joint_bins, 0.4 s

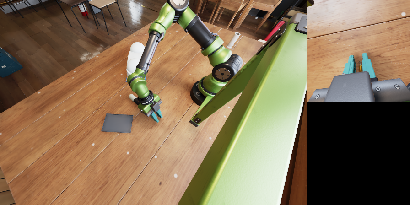R joints 0 60 71 116 -53 69 -111, 120 301 35, -50 0 -86, 2 100 -1, 20. Camera 21 451 527, 30 -36 -88, -77 -64 0

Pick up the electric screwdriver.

134 120 136 114 134 157 123 53
